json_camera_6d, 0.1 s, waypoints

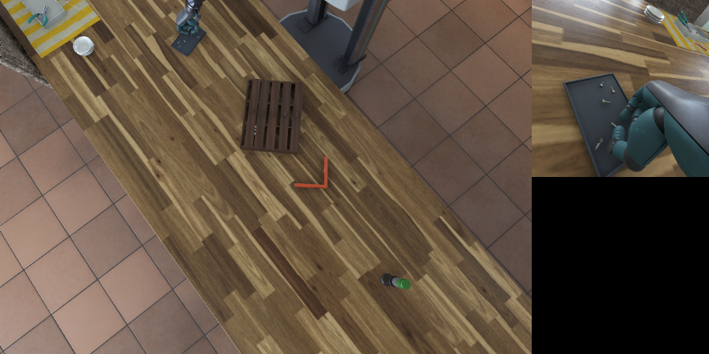R -341 -656 1598, 19 35 92, -98 7 18, 0, tips 18 35 104, 18 61 105, 6 36 87, -9 31 78, -18 33 70. Base. Camera 1434, -2 -21 -98
{"arm": {"position": [-0.341, -0.656, 1.598], "rotation": [0.001, 0.933, -0.359, -0.981, 0.070, 0.180], "gripper": 0.000, "thumb": [0.018, 0.035, 0.104], "index": [0.018, 0.061, 0.105], "middle": [0.006, 0.036, 0.087], "ring": [-0.009, 0.031, 0.078], "little": [-0.018, 0.033, 0.070]}, "base": [0.000, 0.000, 0.000]}

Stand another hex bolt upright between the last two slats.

{"arm": {"position": [-0.342, -0.650, 1.603], "rotation": [-0.007, 0.933, -0.360, -0.983, 0.060, 0.174], "gripper": 0.000, "thumb": [0.018, 0.035, 0.104], "index": [0.018, 0.061, 0.105], "middle": [0.006, 0.036, 0.087], "ring": [-0.009, 0.032, 0.076], "little": [-0.018, 0.033, 0.070]}, "base": [0.000, 0.000, 0.000]}
